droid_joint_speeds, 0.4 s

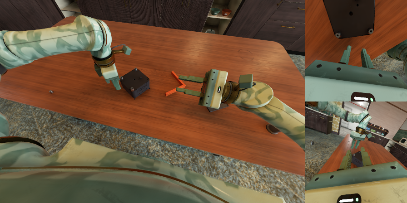R joints 56 52 -59 125 -51 33 -113, 411 -22 222, 1 100 -1, 85 0 53, 28. L joints 92 59 -80 125 123 -114 48, 431 246 120, 0 -1 -100, -81 -58 1, 31. Torso joints 226. Base. Head 14 60. Camera 181 16 482, 48 12 -87, 24 -97 0

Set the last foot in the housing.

[0.00, 0.00, 0.00, 0.00, 0.00, 0.00, 0.00, 0.74, -0.25, 0.66, 0.15, 0.00, -0.14, 0.22, -0.77, 0.74, 0.000, 0.000, 0.000, 0.000, 0.00, 0.00]
